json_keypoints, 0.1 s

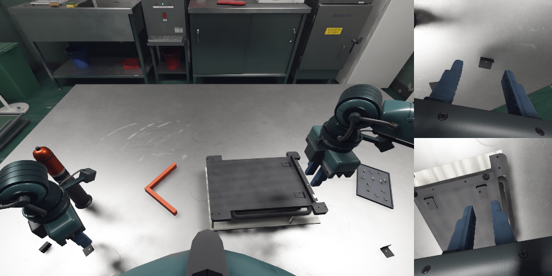R 398 -261 919, 0 0 -100, -100 -6 0, 22. L 297 304 834, 0 0 -100, -70 -72 0, 53. Base. Head 0 44. Camera 111 0 1327, 72 0 -69, 0 -100 0
{"right": {"points": [397.7, -261.1, 1039.0, 419.2, -260.0, 919.1, 377.3, -262.6, 918.9]}, "left": {"points": [296.8, 304.4, 954.4, 271.3, 277.7, 834.5, 322.4, 330.0, 834.3]}, "base": [0.0, 0.0, 0.000], "head": [0.001, 0.767]}

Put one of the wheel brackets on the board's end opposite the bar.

{"right": {"points": [398.1, -261.1, 1039.0, 419.5, -259.8, 919.1, 377.5, -262.4, 918.9]}, "left": {"points": [295.8, 304.3, 936.4, 271.4, 278.8, 816.5, 320.3, 329.0, 816.3]}, "base": [0.0, -0.1, 0.000]}
